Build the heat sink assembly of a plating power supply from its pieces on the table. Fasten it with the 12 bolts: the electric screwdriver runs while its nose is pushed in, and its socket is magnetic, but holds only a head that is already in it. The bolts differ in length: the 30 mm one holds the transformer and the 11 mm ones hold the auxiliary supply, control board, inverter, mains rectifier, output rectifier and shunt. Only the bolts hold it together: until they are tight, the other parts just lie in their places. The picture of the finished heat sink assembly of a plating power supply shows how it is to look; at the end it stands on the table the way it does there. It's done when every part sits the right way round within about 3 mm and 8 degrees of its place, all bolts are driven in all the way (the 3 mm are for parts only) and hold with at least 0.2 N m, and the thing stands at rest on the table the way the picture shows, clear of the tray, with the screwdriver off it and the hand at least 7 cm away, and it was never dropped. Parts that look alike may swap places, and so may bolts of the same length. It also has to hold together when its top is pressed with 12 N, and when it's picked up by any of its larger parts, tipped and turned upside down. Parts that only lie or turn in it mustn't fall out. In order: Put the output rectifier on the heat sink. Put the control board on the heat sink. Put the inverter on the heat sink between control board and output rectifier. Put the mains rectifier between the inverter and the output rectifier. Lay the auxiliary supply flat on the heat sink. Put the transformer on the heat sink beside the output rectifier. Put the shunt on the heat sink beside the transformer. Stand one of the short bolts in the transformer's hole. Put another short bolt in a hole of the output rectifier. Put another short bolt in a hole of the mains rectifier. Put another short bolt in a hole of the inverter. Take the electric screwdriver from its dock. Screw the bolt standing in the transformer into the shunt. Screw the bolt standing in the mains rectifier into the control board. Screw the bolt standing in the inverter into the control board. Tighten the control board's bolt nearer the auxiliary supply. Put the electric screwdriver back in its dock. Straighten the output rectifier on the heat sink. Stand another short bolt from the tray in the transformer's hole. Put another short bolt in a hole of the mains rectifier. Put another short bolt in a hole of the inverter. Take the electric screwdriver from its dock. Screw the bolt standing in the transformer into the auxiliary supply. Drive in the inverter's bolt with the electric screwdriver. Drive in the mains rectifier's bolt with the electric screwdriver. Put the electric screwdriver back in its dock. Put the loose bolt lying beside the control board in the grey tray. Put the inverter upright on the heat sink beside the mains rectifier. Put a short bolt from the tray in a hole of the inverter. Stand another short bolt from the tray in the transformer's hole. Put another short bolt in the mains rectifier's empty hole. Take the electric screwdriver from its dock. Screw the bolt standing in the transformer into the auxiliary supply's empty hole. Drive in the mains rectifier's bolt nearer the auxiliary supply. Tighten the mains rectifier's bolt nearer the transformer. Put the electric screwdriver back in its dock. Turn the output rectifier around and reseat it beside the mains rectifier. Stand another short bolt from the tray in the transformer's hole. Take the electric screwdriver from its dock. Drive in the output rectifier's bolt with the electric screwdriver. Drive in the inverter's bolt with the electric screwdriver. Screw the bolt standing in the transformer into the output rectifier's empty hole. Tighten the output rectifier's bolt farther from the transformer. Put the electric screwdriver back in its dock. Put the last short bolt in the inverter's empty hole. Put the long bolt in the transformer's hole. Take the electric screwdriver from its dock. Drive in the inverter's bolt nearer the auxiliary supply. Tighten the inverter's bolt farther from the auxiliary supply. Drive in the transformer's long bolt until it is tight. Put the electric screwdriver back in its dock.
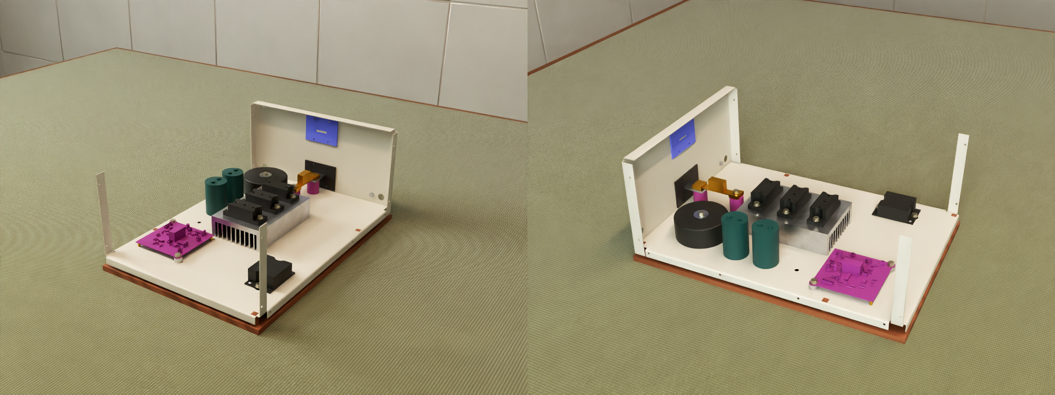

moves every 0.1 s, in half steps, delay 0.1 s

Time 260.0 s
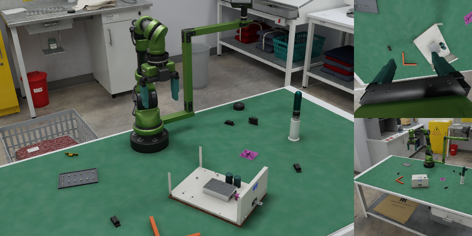C527 R482634544500600499588500547094e465594618

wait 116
R497508497
R490518491500500500495
R480538484
R471554477500498500490
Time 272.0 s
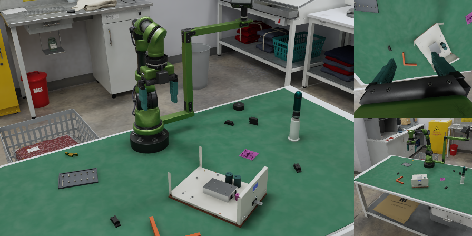C527 R481637543500600499588500548094e465594618

R464568468
R460576461500498500495
R460578459
R461576457500498500495
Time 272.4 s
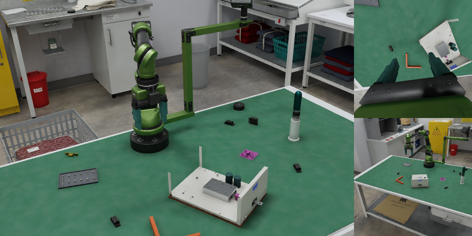C527 R473652536500600500587500549079e465595614

R459576456
R456578458498498499495
R456580460
R455580461500498500495
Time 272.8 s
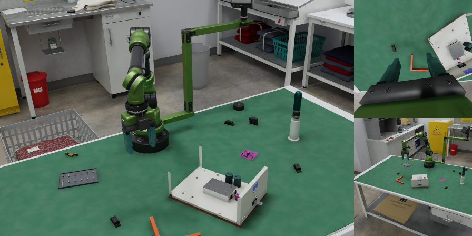C527 R464669527500600500587500550069e464597604

R455578463
R453576463498498501500
R455576461498498501500
R457576462
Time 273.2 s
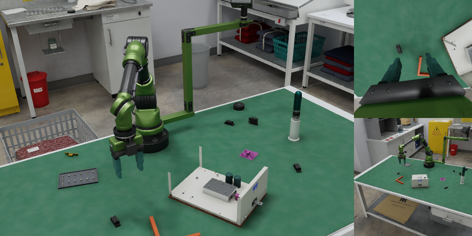C527 R454686519500600499586500551064e462603593

R458578460500498500500
R458580460
R461574463498498499500
R464566466
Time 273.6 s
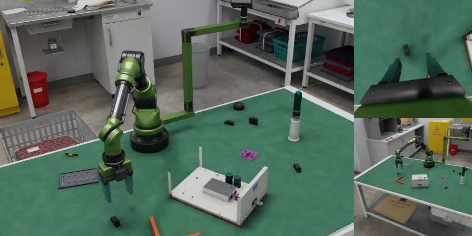C527 R445703510500600500585500552064e459612581

R473550473
R482532482
R490516491499498502500
hold
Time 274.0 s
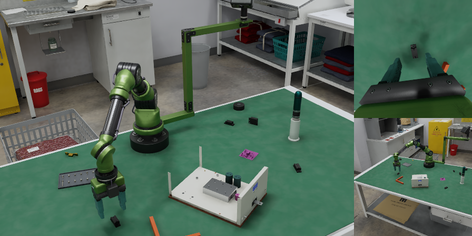C527 R440712505500600499585500553064e455619573

hold
hold
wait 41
R500502500500500500494
R502504501
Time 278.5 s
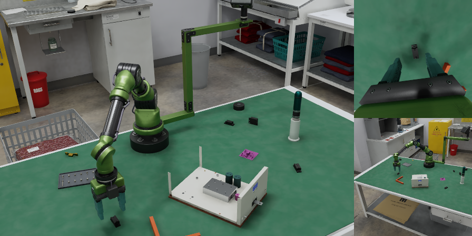C527 R440712505500600499585501553064e455620573

R503510503
R503518505
R502524507
R505526506501500498495
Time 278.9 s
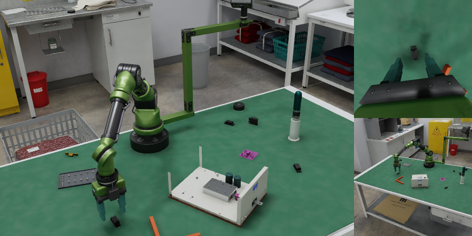C527 R440715506500600499585501553058e455620573

R505526504
R501526504500502500495
R499522504
R499514502500500500495
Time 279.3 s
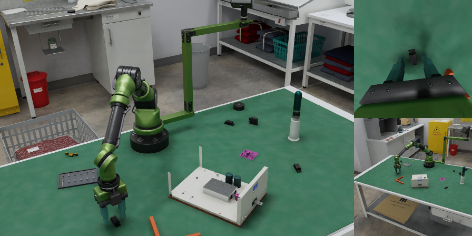C527 R441721507500600500585500552048e455622571

R502508501
R502502501500500500495
hold
R500500500500500500495
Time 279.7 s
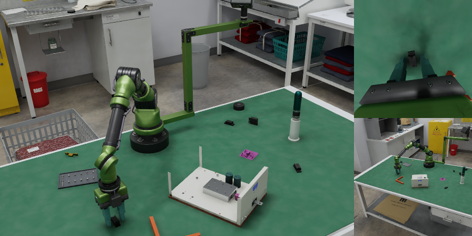C527 R441722507500600500585500553038e455623571

hold
hold
R498502499
R499504498
R501504498
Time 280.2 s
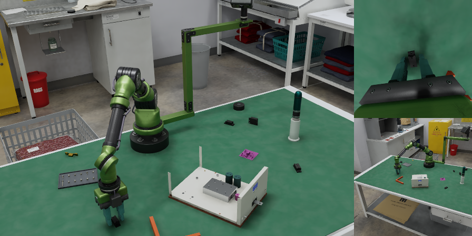C527 R441722507500600500585500553033e455623571

R501502498500500500503
hold
R500500500
hold
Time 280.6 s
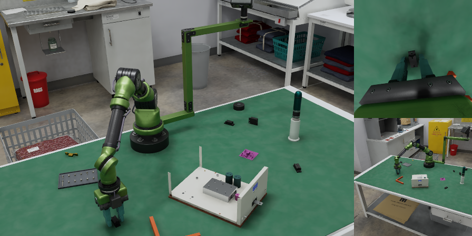C527 R441723507500600500585500553033e455623570

R500500500500500500497
hold
hold
hold
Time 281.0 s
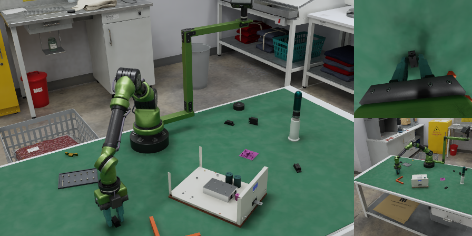C527 R441723507500600500585500553031e455623570

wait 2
R500500500500500500495
hold
R500500500500500500495
hold
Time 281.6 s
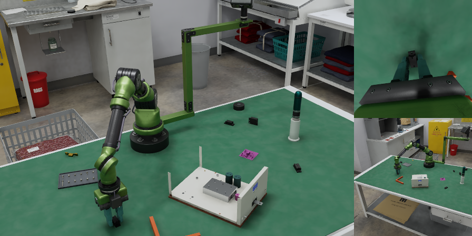C527 R441723507500600500585500553026e455623570

R500500500500500500495
hold
R500500500500500500495
hold
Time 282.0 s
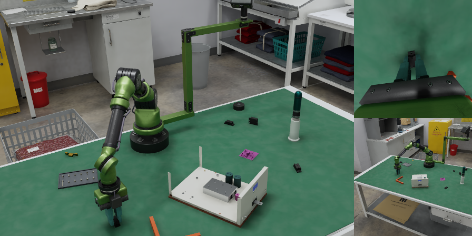C527 R441723507500600500585500553017e455623570

R500500500500500500495
R500500500500500500504
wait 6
R500496500
R500490500
R506478502500502500500
R518462503500506500500
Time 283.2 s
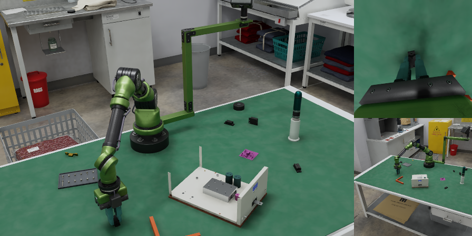C527 R441722507500600500585500553016e455623571

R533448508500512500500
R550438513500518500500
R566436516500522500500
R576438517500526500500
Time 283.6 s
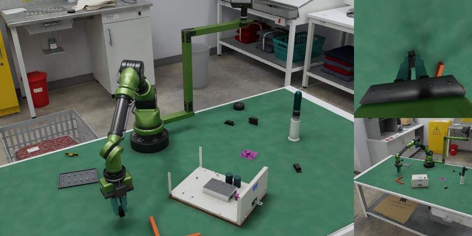C527 R448712508500600499589500545016e459617575

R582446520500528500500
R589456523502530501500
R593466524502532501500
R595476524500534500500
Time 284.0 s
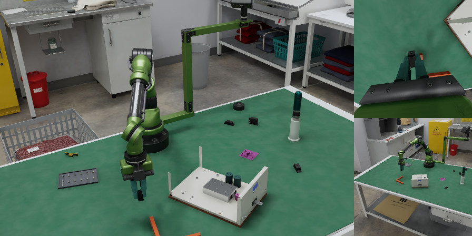C527 R465700513500600499597500526017e468610583

R597486523501536498500
R602492522501536498500
R602496522500536500500
R600500522500536500500
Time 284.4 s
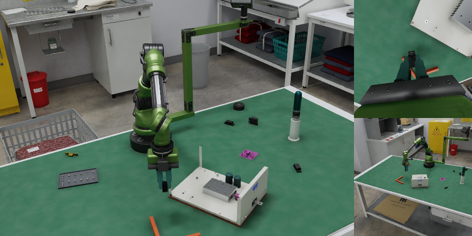C527 R486696518500600499600500500016e477608588

R597504523500536500500
R599506526498536499500
R601506526498536499500
R601510526501536498500
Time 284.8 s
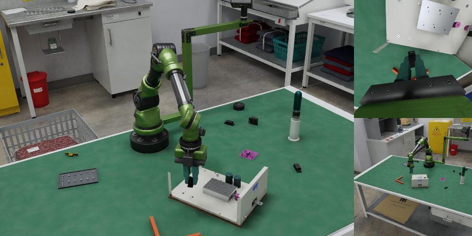C527 R508697523499600499597500474016e486609591

R597510525501534498500
R591510523500532500500
R576506519500526500500
R553506512500518500500
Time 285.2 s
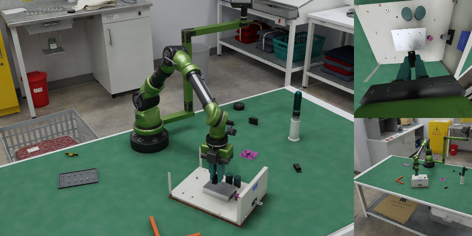C527 R529699528499600499587500450016e497613593

R530504505501512498500
R514502502
hold
hold
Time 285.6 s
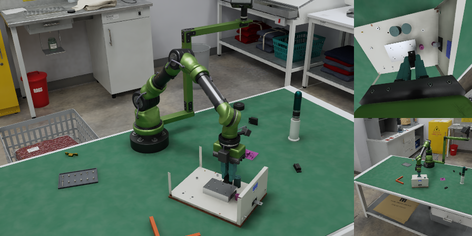C527 R537700530500600500582500442016e500615593

hold
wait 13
R499508502
R498516506
R500528508
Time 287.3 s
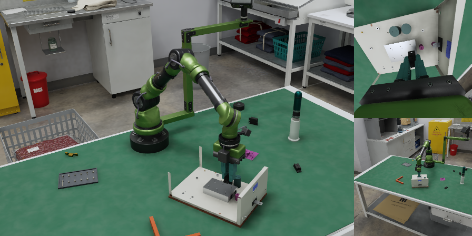C527 R537700530500600499582500442016e500615593

R502536509
R500538508
R501534504
R502522501
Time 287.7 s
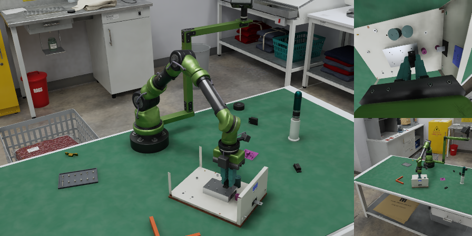C527 R536707532500600500582500442016e502616592

R500514500500498500500
hold
hold
hold
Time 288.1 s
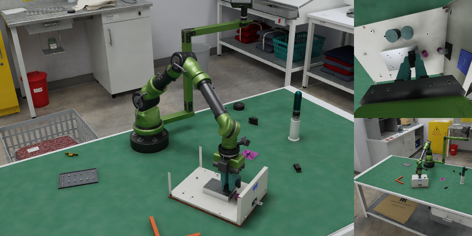C527 R537711532500600500582500443016e502618591

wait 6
R500504500
hold
R500506500
hold
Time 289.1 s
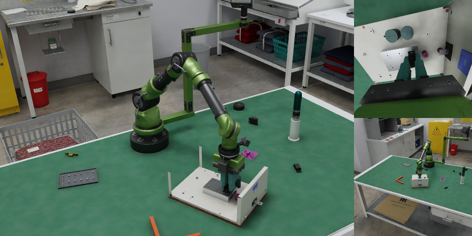C527 R537711532500600500582500443016e502618591

R500504500
hold
R500502500
hold
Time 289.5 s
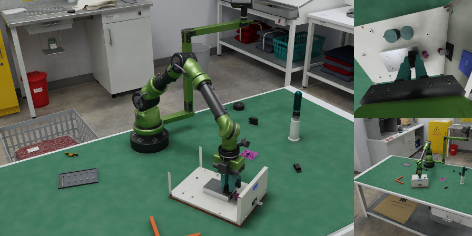C527 R537712532500600500582500443016e503618591

R500502500
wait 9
R500500500500500500509
hold
R500500500500500500514
R500500500500500500505
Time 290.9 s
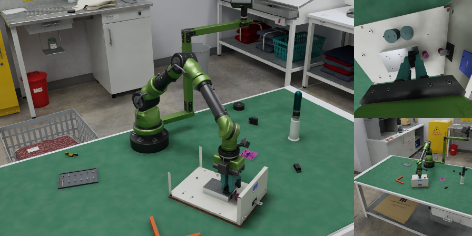C527 R537712532500600500582500443016e503618591

R500498500500500500497
R500492500500500500497
R500484500
R500474500
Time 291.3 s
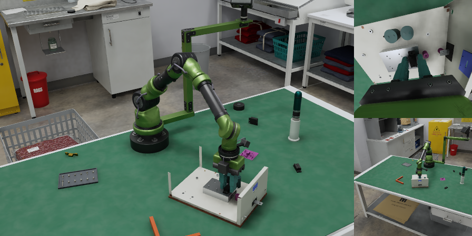C527 R537711532500600500582500443021e503618591

R499470502500500500497
R499474502
R498482499500500500513
hold
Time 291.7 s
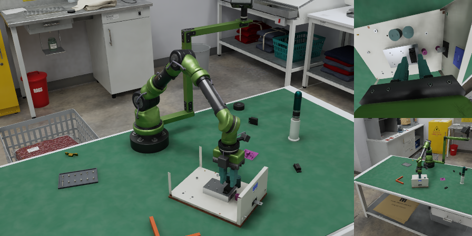C527 R537706532500600499582500443026e501616593

R500498500
hold
hold
hold
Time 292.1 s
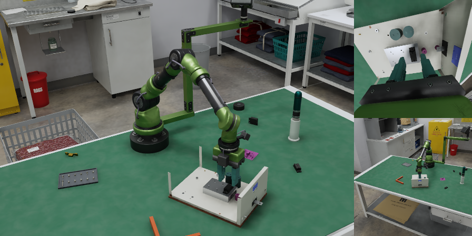C527 R536705532500600500582500443040e501615593

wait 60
R505500510
R511502524500500500505
R522504546
R528504565500502500510
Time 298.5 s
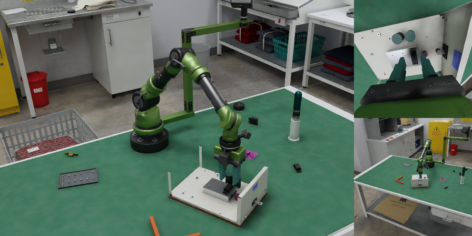C527 R538705536500600499582500443040e501615594

R535506579
R535508586500502500505
R536510588
R539508587502500501509
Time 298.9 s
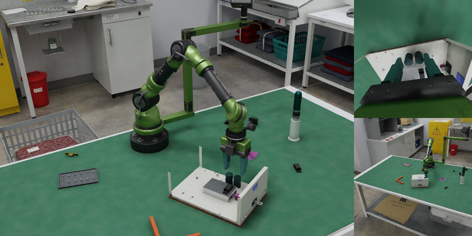C527 R545707553500600499581500442055e503610603

R541506587502500501500
R540504589
R539506591
R539508591500502500500
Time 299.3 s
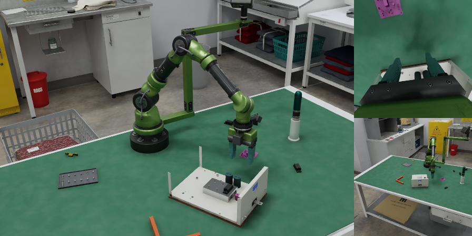C527 R554708572500600500581500442064e504608612

R536510590
R534512589
R533510583
R533506577
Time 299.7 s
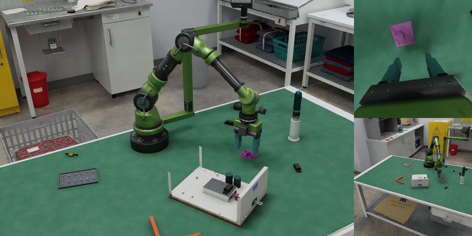C527 R562710591500600500581500441064e506607620

R524504557e503502509
R514502538
R506500514
R503500505
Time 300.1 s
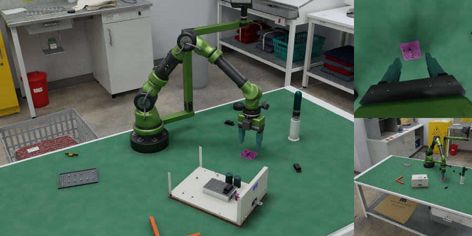C527 R566711602500600500581500441064e508608624

hold
hold
R500500500
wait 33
R500500500500502500495
R500502500
R498504501500500500495
